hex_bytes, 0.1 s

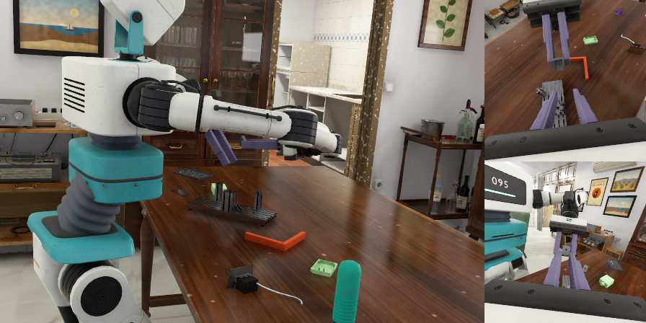R 37 274 1516, -89 13 43, 43 0 90, 17. L -18 335 1542, 55 79 -26, -43 0 -90, 39. Base. Camera 1292, 2 21 98, 100 -7 0

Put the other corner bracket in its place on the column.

800800800800800800FFF830809707800800800BC8800800800
